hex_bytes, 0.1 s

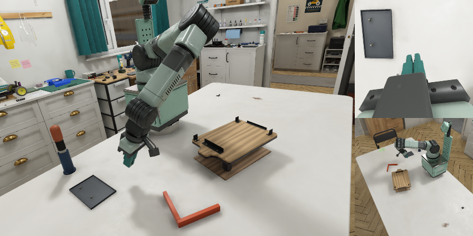R -207 438 628, -37 91 20, 49 0 87, 6. Camera 517, -3 41 91, 100 8 0

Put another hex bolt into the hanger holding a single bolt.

7A88677998627FC73EFFF
